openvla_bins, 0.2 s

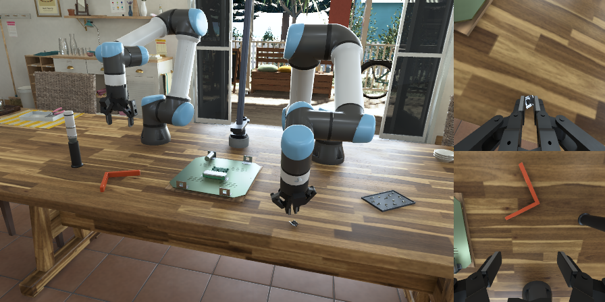R -416 -112 1304, -2 93 37, -96 -11 24, 85. L 193 167 991, 9 69 72, 98 -17 4, 13. Camera 1338, 1 -93 -37

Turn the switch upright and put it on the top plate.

128 128 128 128 128 128 254 126 130 127 136 155 133 39
